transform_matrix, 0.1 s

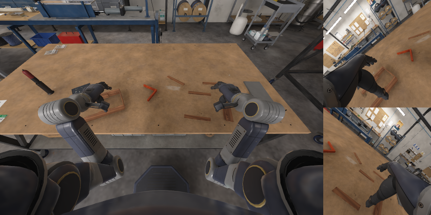R 449 -270 254, 34 0 -94, 94 1 34, 96, tips 15 -12 123, 24 106 124, 6 106 125, -10 40 66, -21 39 60. L 448 270 254, 34 0 -94, -94 0 -34, 96, tips 15 12 123, 21 -106 124, 4 -106 125, -13 -107 122, -28 -104 102. Base. Head 0 55. Camera 105 0 667, 57 0 -82, 0 -100 0
right matrix: -0.009 0.939 0.343 0.449 1.000 0.008 0.003 -0.270 0.000 0.343 -0.939 0.254; gripper: 0.096; thumb: 0.015 -0.012 0.123; index: 0.024 0.106 0.124; middle: 0.006 0.106 0.125; ring: -0.010 0.040 0.066; little: -0.021 0.039 0.060
left matrix: -0.002 -0.941 0.338 0.448 -1.000 0.001 -0.003 0.270 0.002 -0.338 -0.941 0.254; gripper: 0.096; thumb: 0.015 0.012 0.123; index: 0.021 -0.106 0.124; middle: 0.004 -0.106 0.125; ring: -0.013 -0.107 0.122; little: -0.028 -0.104 0.102
base: 0.000 0.000 0.000
head: -0.001 0.958

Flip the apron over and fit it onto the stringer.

right matrix: 0.004 0.940 0.342 0.449 1.000 -0.006 0.003 -0.271 0.005 0.342 -0.940 0.254; thumb: 0.015 -0.006 0.124; index: 0.024 0.097 0.125; middle: 0.006 0.100 0.125; little: -0.022 0.039 0.060
